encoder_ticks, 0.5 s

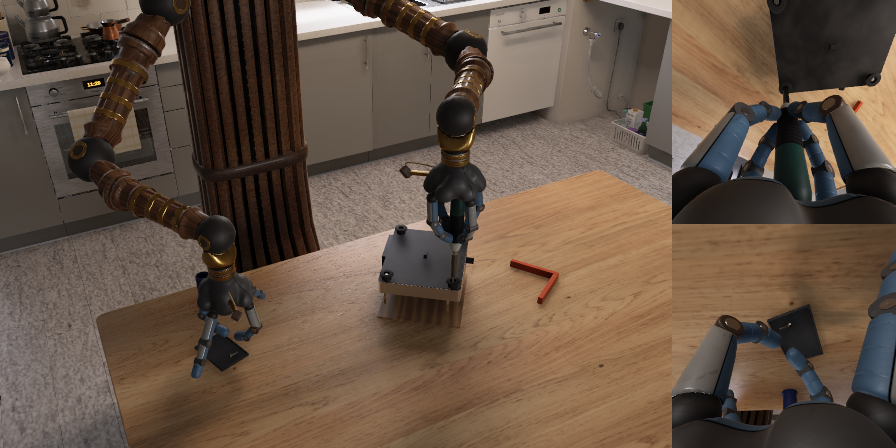R joints 61 49 -96 88 50 -84 170, 649 -332 817, -1 0 -100, -76 -65 0, 16, tips 0 -18 163, 146 0 158, 0 18 163, -146 0 158. L joints 29 71 -83 74 68 -92 42, 805 166 1031, 1 3 -100, -100 2 -1, 23, tips 0 22 177, 15 -4 177, -7 -21 177, -28 7 177. Torso joints 488. Base. Camera 1850 -609 1832, -78 36 -51, 44 90 -4
2743,2610,959,3048,2612,1091,3987,16,0,-18,163,146,0,158,0,18,163,-146,0,158,2383,2855,1102,2893,2821,1003,2530,23,0,22,177,15,-4,177,-7,-21,177,-28,7,177,488,0,0,2048

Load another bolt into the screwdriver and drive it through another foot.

2743,2610,959,3047,2612,1091,3987,16,0,-18,163,146,0,158,0,18,163,-146,0,158,2382,2847,1099,2886,2814,1010,2526,8,5,1,164,-7,2,163,-8,16,150,11,-3,148,488,0,0,2048
